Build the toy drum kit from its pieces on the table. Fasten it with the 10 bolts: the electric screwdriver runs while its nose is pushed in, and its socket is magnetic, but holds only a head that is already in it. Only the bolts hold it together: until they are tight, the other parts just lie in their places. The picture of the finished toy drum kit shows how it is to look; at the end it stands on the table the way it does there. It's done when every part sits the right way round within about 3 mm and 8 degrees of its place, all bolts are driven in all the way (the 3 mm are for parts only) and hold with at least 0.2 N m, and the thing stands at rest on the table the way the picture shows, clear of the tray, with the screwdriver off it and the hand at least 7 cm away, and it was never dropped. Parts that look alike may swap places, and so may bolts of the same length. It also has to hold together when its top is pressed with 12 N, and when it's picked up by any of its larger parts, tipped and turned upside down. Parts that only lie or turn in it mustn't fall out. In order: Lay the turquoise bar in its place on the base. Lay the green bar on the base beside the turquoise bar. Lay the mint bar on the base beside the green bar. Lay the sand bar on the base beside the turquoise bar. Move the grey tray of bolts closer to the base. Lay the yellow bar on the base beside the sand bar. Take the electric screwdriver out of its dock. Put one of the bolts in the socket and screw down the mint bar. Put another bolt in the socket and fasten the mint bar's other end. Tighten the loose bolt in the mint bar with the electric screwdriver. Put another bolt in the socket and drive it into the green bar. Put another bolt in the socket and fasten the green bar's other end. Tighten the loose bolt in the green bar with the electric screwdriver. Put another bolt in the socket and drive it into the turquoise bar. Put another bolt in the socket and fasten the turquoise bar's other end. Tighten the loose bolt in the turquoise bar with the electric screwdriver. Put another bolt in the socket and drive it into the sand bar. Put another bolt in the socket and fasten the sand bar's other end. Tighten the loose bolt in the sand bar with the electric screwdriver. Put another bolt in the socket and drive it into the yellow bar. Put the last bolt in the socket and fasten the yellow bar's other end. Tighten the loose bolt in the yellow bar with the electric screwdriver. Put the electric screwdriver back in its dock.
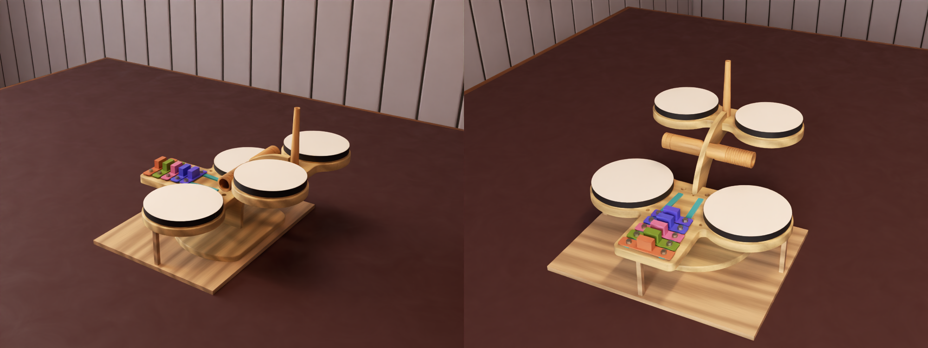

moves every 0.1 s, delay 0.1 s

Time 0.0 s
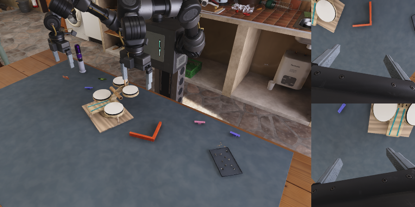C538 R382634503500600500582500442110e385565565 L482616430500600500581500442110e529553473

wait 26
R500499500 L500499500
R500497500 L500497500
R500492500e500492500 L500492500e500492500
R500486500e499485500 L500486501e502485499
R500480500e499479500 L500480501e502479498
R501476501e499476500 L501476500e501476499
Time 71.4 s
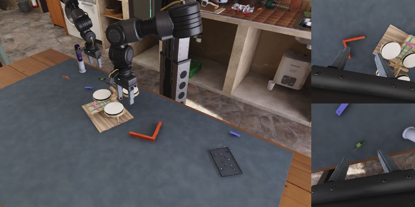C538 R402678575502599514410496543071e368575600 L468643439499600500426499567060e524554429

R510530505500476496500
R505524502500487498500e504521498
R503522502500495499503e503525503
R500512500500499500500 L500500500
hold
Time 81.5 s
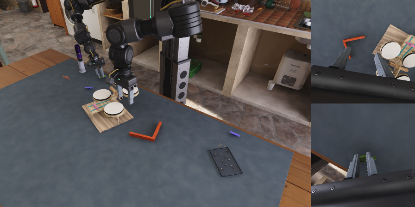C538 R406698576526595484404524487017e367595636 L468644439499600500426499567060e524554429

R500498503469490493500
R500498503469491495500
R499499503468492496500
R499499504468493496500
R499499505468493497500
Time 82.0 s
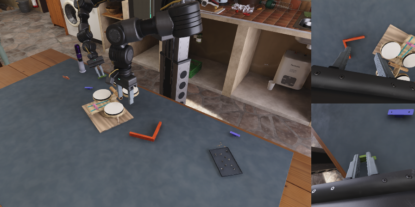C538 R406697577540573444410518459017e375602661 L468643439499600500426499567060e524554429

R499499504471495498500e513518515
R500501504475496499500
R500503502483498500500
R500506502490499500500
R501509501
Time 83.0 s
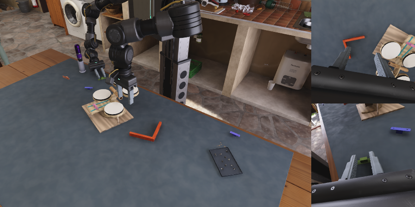C538 R406701579547542422414500448030e381612664 L468644439499600500426499567060e524554429

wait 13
R500498500502500501500
R500496500505500503500
R499493499510500506500
R500491500514500509500
R499492500518500511505
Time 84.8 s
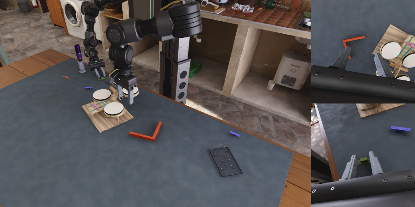C538 R406699579544552427414500449030e378606665 L468644439499600500426499567060e524554429

R500495502521500512500
R499497502522500513500
R499498502522500513500
R499499502522499513500
R499499502522499513500
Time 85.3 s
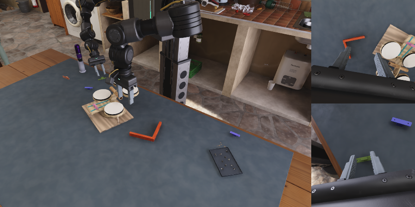C538 R405697580529582451414500449035e372597657 L468644439499600500426499567060e524554429

R499499502523500513503e484487447
R499499501523500513500
R499499501522500513504
R499500501519500512500
R499499501516500510500
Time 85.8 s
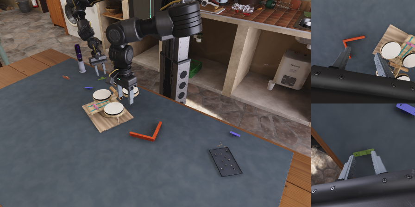C538 R405696581509598485414500448040e366592629 L468644439499600500426499567060e524554429

R500500501512500507500
R500500501508500504500
hold
hold
hold
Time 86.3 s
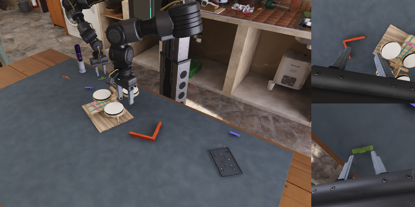C538 R404696581500600499415500448040e367591616 L468644439499600500426499568060e524554429

hold
hold
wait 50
R500500500500500500495
R502505497
R504513494500501500500
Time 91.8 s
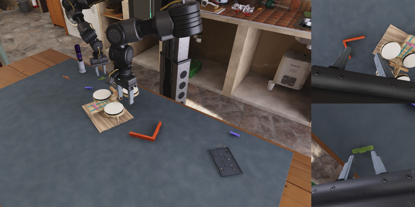C538 R404696581500600500414500448040e367592616 L468644439499600500426499567060e524554429

R504517495500501500496
R502516497
R500511499
hold
hold
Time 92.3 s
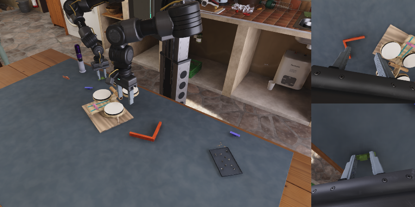C538 R406703579500600500414500449032e369597614 L468644439499600500426499567060e524554429

R500499500500500500495
hold
R500500500500500500495
hold
R500500501500500500495
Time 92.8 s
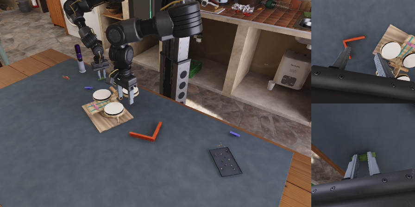C538 R406703579500600500414500449022e369597614 L468644439499600500426499567060e524554429

hold
R500500500500500500495
hold
R500500500500500500495
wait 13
R500498500
R500491500
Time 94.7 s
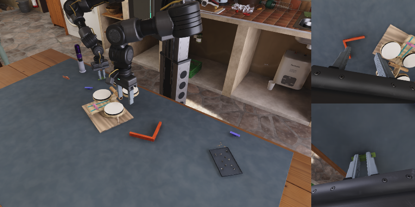C538 R406703580500600500414500449017e369597614 L468644439499600500426499567060e524554429

R499482498500503500500
R496476490500509500500
R493474480500517500500
R489476467500527500500
R487478457501535500500
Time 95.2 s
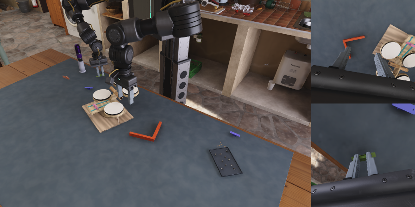C538 R404695576500600499408500460017e368591612 L468643439499600500426499567060e524554429

R485479451501539500500
R483479450500540501500
R484478454500539501500
R484477455499540500500
R484477455499540500500
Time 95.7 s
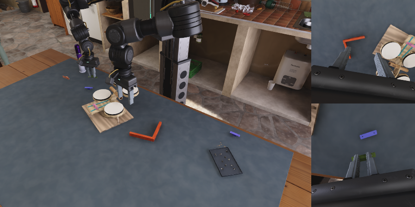C538 R396682551500600500405500530017e371584596 L468644439499600500426499567060e524554429

R483479454500540500500
R484480453500539501500
R485480453500539501500e517485464
R487481457500535500500e518479464
R488483463500530500500e518478468
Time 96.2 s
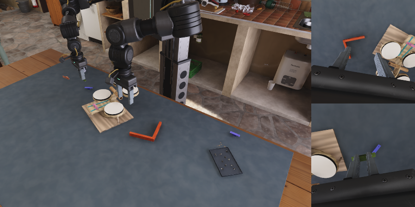C538 R388672527500600500446500584017e378577580 L468643439499600500426499567060e524553429

R491487473500523501500
R493490482499516501500
R497494491
R498498498500502500500
R500500500500500500500
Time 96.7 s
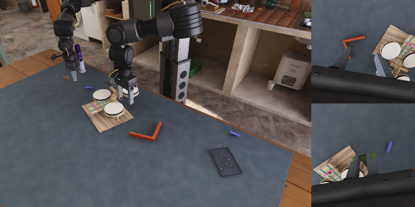C538 R384667517500600500473500596017e382574573 L468644439499600500426499567060e525554429

hold
hold
hold
R501500499 L502500500500499500500 B500500506
R504500493500498500500 L509500498500498500500 B500500520
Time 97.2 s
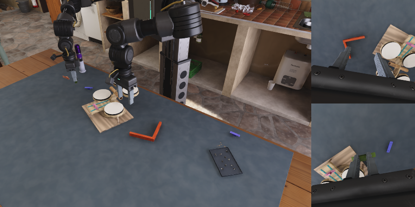C538 R384667517500600500473500596017e383574572 L468644439499600500426499567060e525554429

R511500483500496500500 L522500495500496500500 B500500537
R519499473501494500500 L535500491500494500500 B500500552
R523498470501493501500 L540501491500493500500 B500500562
R522498475500494501500 L534501496500494500500 B500500568
R514499485499496500500 L523500501500496500500 B500500567
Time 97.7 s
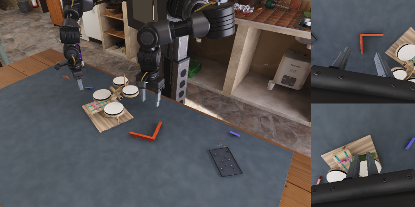C538 R406667487500600501450499586017e400575539 L507644433500600500411500546060e569557438

R504500496 L508498503 B500500560
R494500505499501500500 L493497502 B500500549
R485501512500503500500 L479498499500503499500 B500500534
R476501517500506500500 L469500496500506499500 B500500517
R471501520500507499500 L462500495500507500500
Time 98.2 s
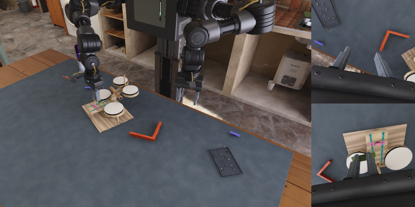C538 R426667470499600500435500576017e405575524 L534643435500600500404500530060e588556447

R473500520500506499500 L463500496500506500500
R481500516500504499500 L474499499500505500500
R491499510500503500500 L487500500
R498499504 L497500500e494496499
hold
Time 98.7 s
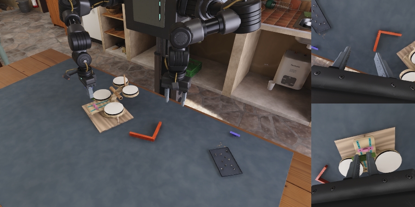C538 R416667478500600499442501581017e394575530 L521644434500600500407500537060e578555444

hold
hold
hold
hold
hold
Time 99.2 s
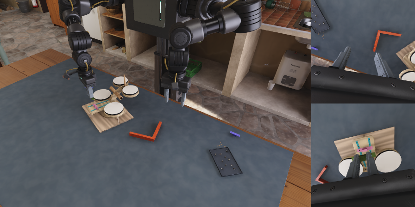C538 R416667478500600500442500581017e394575530 L521644434500600500407500537060e577554444

hold
hold
R499507500
R498515500
R499523500
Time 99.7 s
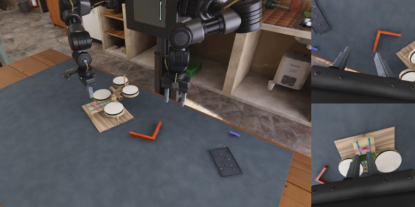C538 R416669478500600500442500581017e395577530 L521644434500600500407500537060e578554444

R499526500
R500525500
R500521500
R500513500
hold
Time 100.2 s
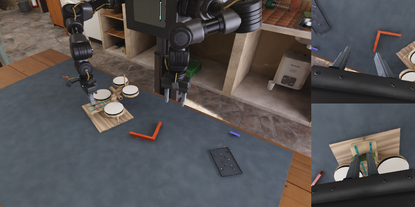C538 R415680478500600500442500581017e397584529 L521644434500600500407500537060e578554444

hold
hold
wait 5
R498502500
R497506500
R497509501
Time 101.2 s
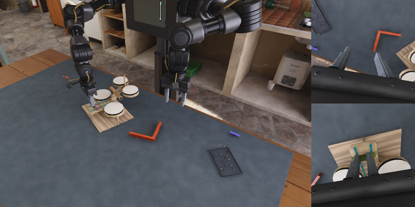C538 R415682477500600500442500581017e397585529 L521644434500600500407500537060e578554444

R499509502
R499508501500500501500
R500508500
R500505500
hold
